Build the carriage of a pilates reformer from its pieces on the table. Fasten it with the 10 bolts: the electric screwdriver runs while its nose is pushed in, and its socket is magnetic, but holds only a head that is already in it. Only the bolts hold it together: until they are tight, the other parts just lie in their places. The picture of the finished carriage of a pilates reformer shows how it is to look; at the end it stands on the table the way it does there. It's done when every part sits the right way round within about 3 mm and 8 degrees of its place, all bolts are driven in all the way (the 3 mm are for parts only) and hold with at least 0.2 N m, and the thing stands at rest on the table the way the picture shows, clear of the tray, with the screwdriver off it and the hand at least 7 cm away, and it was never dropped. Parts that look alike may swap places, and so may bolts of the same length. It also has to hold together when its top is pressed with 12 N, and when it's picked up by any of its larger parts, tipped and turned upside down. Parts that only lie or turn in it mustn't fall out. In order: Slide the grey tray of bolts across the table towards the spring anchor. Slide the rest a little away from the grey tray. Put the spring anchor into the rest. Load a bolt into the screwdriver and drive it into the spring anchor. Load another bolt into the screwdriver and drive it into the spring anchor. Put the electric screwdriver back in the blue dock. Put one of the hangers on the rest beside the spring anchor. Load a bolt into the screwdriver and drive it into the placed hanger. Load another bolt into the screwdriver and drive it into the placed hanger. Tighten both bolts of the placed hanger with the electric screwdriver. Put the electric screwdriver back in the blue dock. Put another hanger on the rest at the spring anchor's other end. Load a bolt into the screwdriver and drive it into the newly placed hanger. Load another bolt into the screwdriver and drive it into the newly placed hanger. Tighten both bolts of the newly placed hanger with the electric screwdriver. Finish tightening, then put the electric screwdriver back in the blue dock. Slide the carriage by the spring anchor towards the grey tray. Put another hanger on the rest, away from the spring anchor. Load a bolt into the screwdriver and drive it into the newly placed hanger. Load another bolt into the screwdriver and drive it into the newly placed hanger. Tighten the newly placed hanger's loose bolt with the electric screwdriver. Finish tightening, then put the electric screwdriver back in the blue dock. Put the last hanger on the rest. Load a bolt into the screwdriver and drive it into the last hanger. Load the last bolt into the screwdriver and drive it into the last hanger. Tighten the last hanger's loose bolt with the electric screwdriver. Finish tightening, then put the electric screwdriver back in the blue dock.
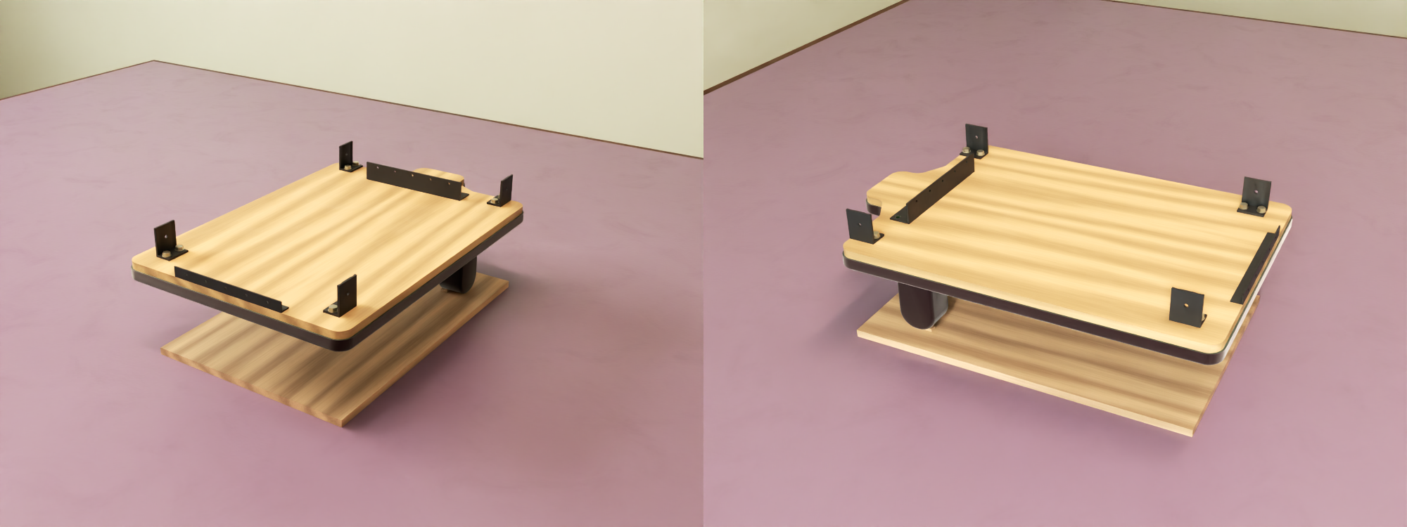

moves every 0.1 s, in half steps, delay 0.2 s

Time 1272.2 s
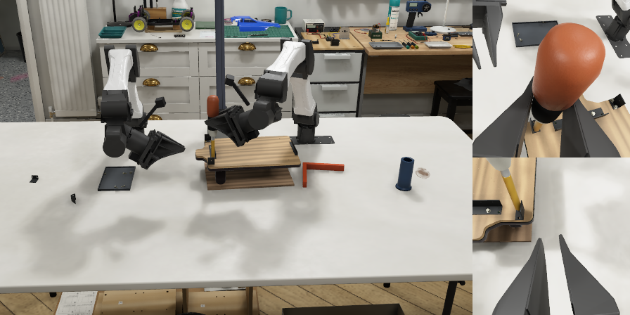C526 R459663605586551506519480404017 L477647623411540523526502597029

hold
hold
hold
hold
hold
hold
hold
hold
hold
hold
hold
hold
hold
hold
hold
hold
hold
hold
hold
hold
hold
hold
hold
hold
hold
hold
hold
hold
hold
hold
hold
hold
hold
hold
hold
hold
L496492493503500505500
L497488495501500506500
hold
hold
hold
L497490495503500505500
L496490493
L496492493
L496494493
L495496491505500504500
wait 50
L497490495501500506500
L499464503496500509500
L503440510492502514500
L503434512490502515500
L503432512
L503432512
L504430514489502516500
L504428514
L502426515
L503424517486502515500
L503422517
hold
L503424517489502516500
L504428514490502515500
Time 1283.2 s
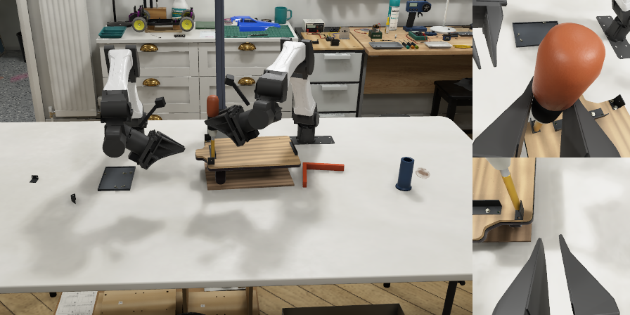C526 R459663605586551506519480404017 L477646623411540523526503597029

L504428514
hold
hold
hold
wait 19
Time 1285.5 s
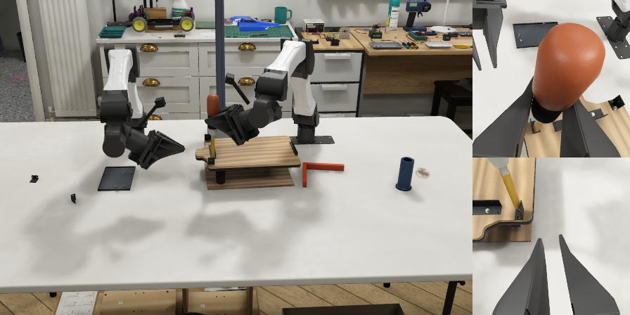C526 R459663605586551506519480404017 L477645623411540522526503597029

hold
hold
hold
hold
hold
hold
hold
R500502496
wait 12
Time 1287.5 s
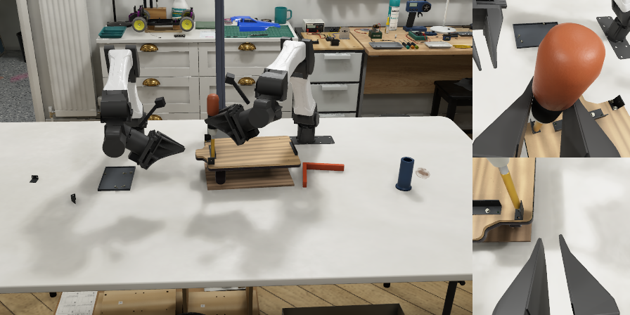C526 R458663605586551506519480404017 L477645623411540522526503597029

hold
hold
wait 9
L502432515
L503438512491500512500
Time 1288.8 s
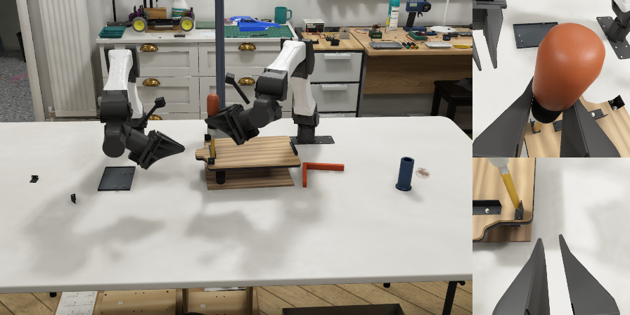C526 R458663605586551506519480404017 L477645623411540522526503597029

L503442510490500511500
L504442511488500512500
L504440511
L504438514
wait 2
L504440511490500511500
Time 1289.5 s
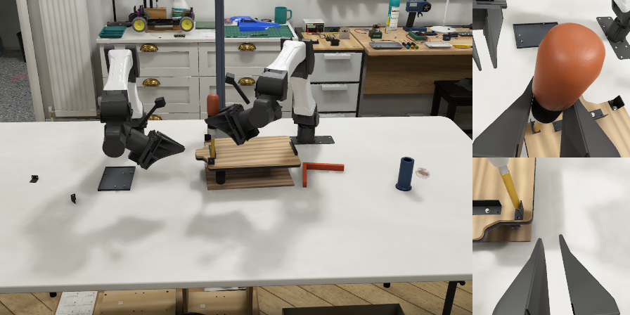C526 R458663605586551506519480404017 L477645623411540522526503597029

L503442510492498510500
L502442511493498509500
hold
hold
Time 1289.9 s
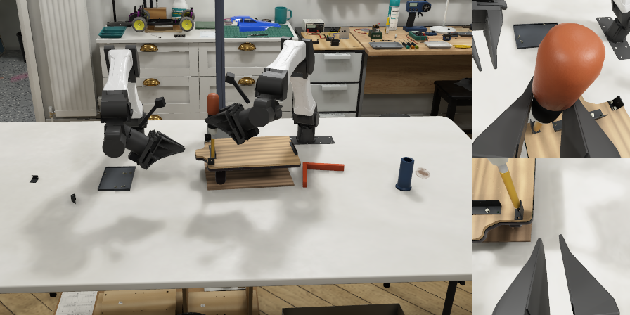C526 R458663605586551506519480404017 L477645623411540522525503597029

hold
hold
hold
hold
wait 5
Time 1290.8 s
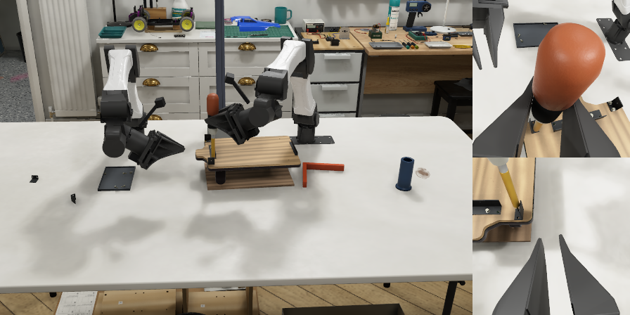C526 R458663605586551506519480404017 L477645623411540522525501597029

hold
hold
hold
hold
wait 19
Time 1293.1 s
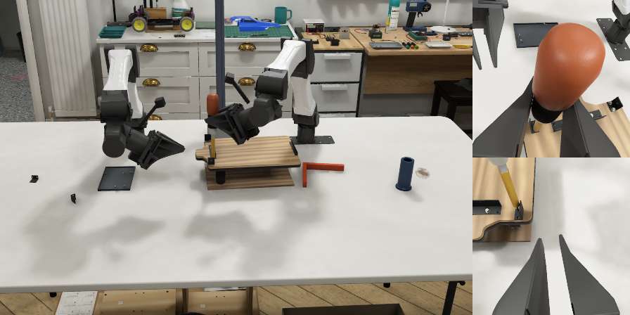C526 R458663605586551506519480404017 L477645623411540522525501597029

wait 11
L503450510
L499470503493502509500
L497484499497502507500
L496486498
L496486498
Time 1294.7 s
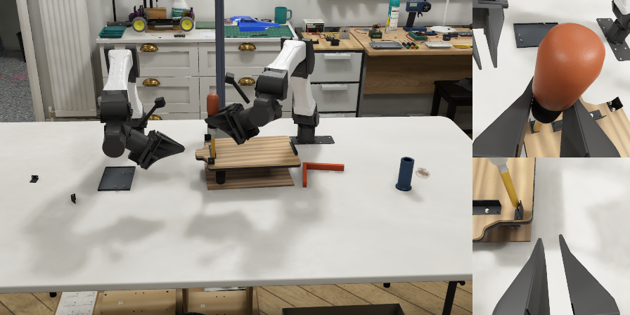C526 R458663605586551506519480404017 L477645623411540522525501597029

hold
L497486495
L496492493499502505500
L496496493
L495500491501502506500
L495502491
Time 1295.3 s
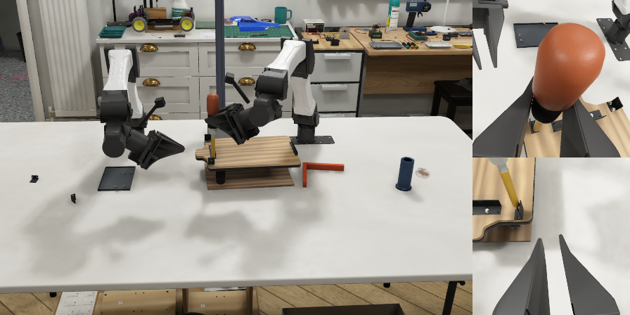C526 R458663605586551506519480404017 L477645623411540522525501597029

L495502491501502506500
hold
hold
hold
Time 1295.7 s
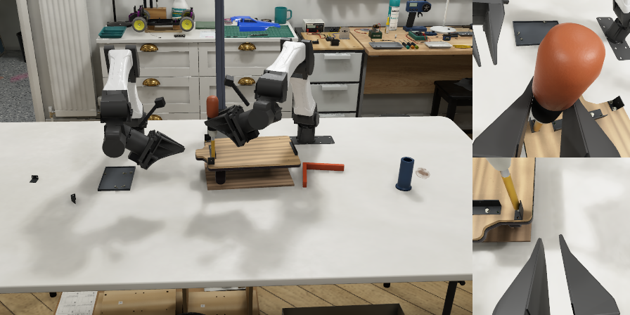C526 R458663605586551506519480404017 L477647622411540523525499597029

L495490496499502505500
hold
hold
L497490495
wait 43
R501502497506502499500
R507500508495496503500 L497474499498502508500
R514498520479490508500 L498460504497502511500
R519508533464482514500 L498458504
R525518546449474523500 L499458503
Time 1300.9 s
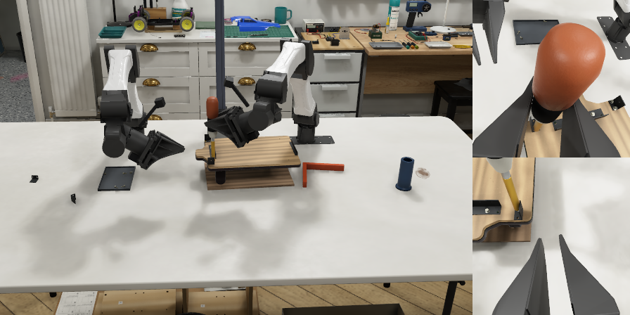C526 R459663605586551506519480404017 L477647622411540523525499597029

R528524555433466528500 L498458501498500513500
R525526555419462532500 L498460501500500512500
R518532550411458534500 L497470499502500511500
R512540544408458536500 L495482496502502511500
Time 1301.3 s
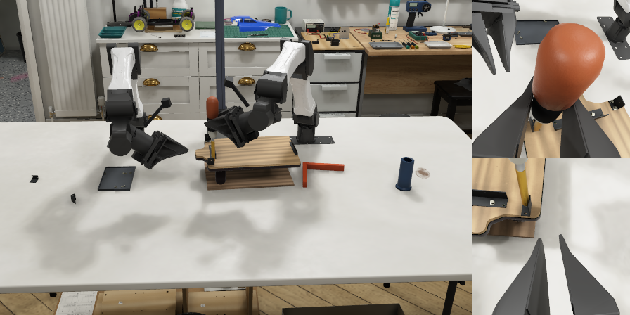C526 R462666610582556507528471409017 L477647622411540523525499597029

R509544534406458537500 L495488496502502511500
R505546527406458537500 L494490494
R501544518409460535500 L496492493503502510500
R499536505415464534500 L496494493
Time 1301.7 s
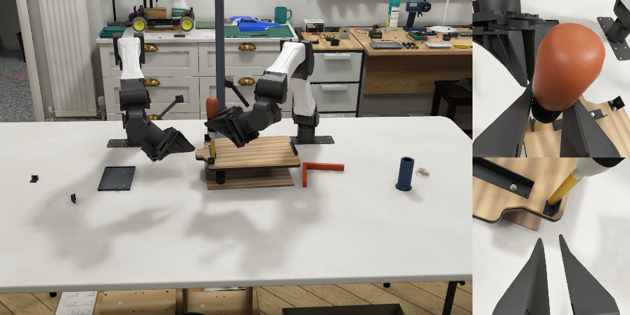C526 R465671620573568501549448430017 L477647622411540523524498597029

R495526496427472527500 L496496493502502508500
R496516489441480521500 L496494493
R495508487455486515500 L496494493501502506500
L494494494
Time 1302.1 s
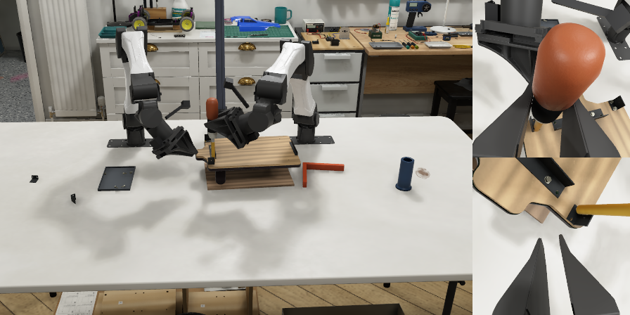C526 R466677625564576487568437462017 L477648622411540523524498597029

L496482498498502508500
L497468502497502511500
L497464502495502512500
hold
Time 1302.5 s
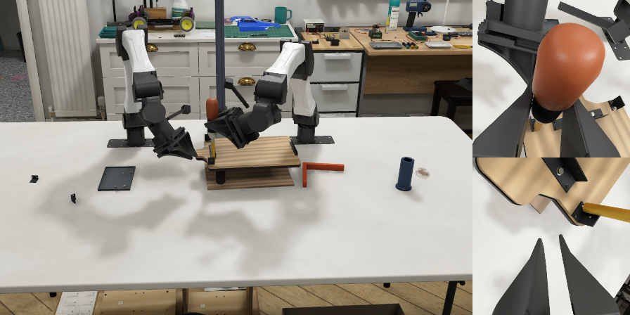C526 R466679623561577481571436472017 L476648622412540523524497597029

hold
hold
hold
hold
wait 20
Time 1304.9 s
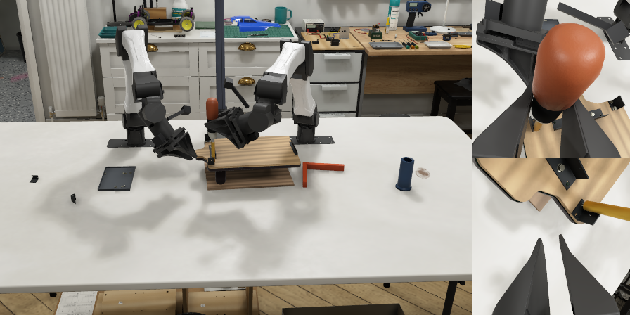C526 R466679623561577481572436473017 L476648622411540523524498597029

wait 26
L497478499498502508500
L497502495502500503500
L498524492504500495500
L498548489507498489500
L500568488508498482500
L502588487511496475500
L503600486513496471500
L506606487512496470500
L506606487512496470500
L506604487512496470500
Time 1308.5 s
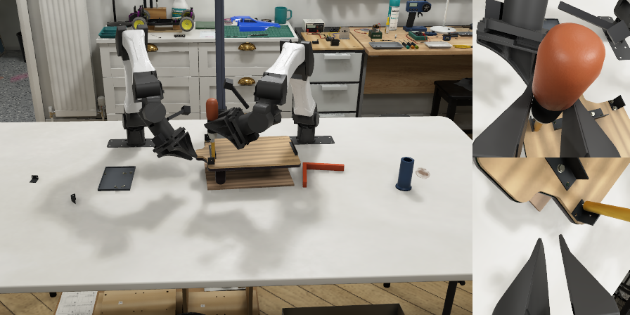C526 R466679623561577481572436473017 L476649622412541523524497597029

L506604487
hold
L506604487512496470500
L506604487
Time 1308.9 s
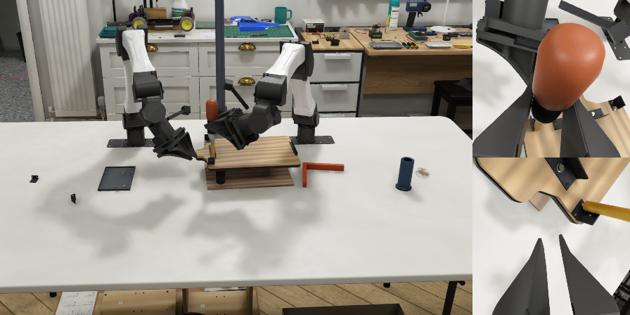C526 R466679623561577481572436473017 L476650621412541523524496597029

L506606487
L506606487512496470500
hold
hold
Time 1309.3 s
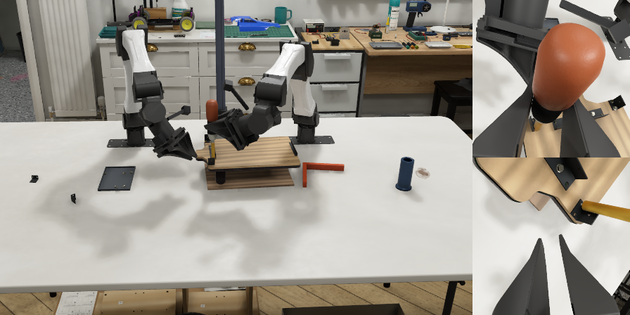C526 R466679623561577481572436473017 L476651621412541524524496597029

hold
L507604489
L507604489
hold
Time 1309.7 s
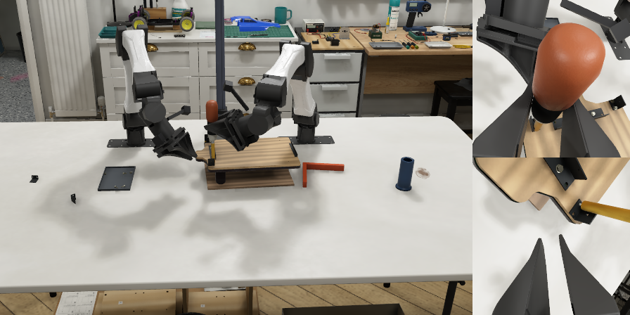C526 R466679623561577481572436473017 L476651621412541524524495597029

L507604491512496470500
hold
hold
hold
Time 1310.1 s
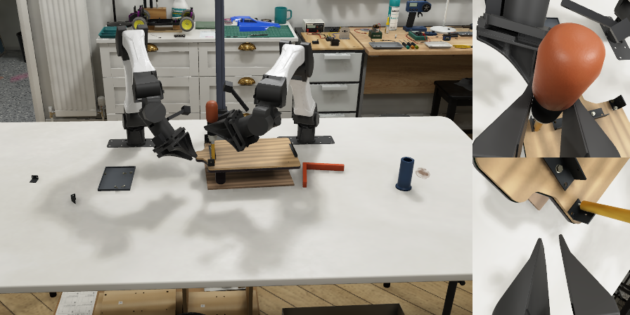C526 R466679623561577481572436473017 L476651621412541524524495597029

L506578494509496476500
L504532500502498487500
L503490505495500499500
L502452511490502511500
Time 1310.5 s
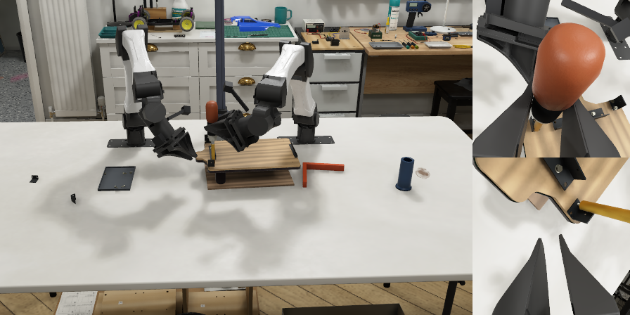C526 R466679623561577481572436473017 L476651621412541524524495597029

L503434512488502514500
L501430513486502515500
L501430513
hold
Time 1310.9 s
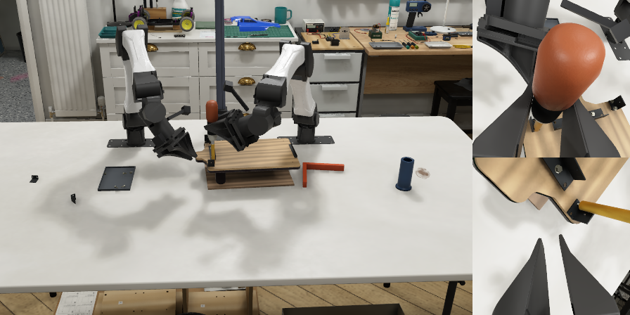C526 R466679623561577481572436473017 L476649621412540524524496597029

hold
hold
L502438511
hold
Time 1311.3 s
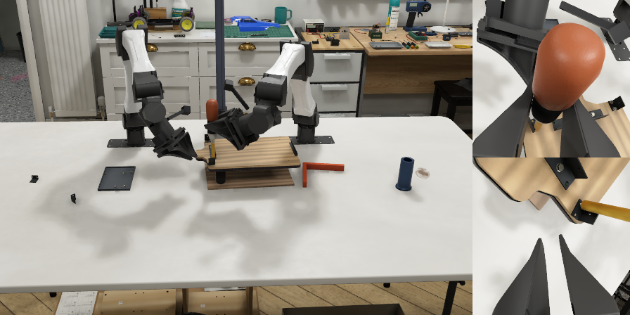C526 R466679623561577481572436473017 L476648622411540524524496597029

hold
hold
hold
hold
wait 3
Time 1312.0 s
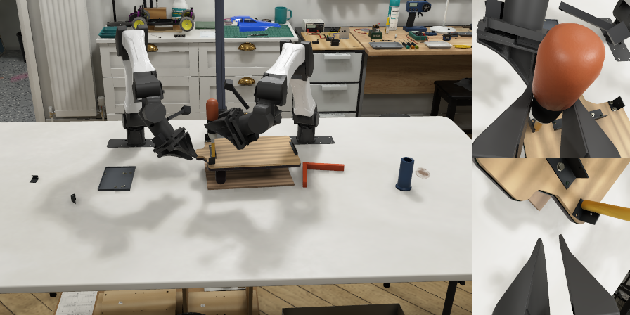C526 R466679623561577481572436473017 L476648622411540524524496597029

hold
hold
hold
hold
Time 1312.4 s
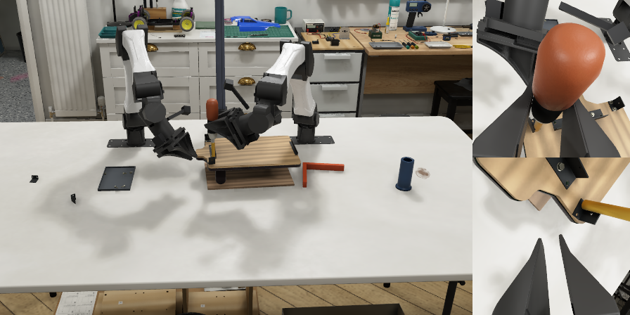C526 R466679623561577481572436473017 L476648622411540524524496597029

hold
hold
hold
hold
